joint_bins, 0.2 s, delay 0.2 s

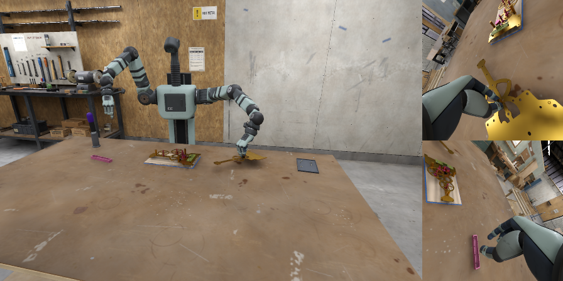R joints 171 7 -24 116 -24 -23 -30, 471 -290 222, -1 -1 -100, 94 34 -1, 9, tips 13 24 104, 13 54 105, 6 37 62, -8 34 55. L joints 113 38 11 48 -11 -59 -77, 596 424 49, -7 11 -99, -59 80 12, 0, tips 12 -31 104, 14 -45 105, 6 -38 52, -9 -36 47. Torso joints 597. Base. Camera 1691 290 526, -94 -3 -34, -3 100 0

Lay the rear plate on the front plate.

128 128 128 128 128 128 128 26 128 128 128 128 128 128 128 128 128 128 128 128 129 128 127 129 128 128 128 1 128 128 128 128 128 128 128 128 128 128 128 128 128 128 128 128
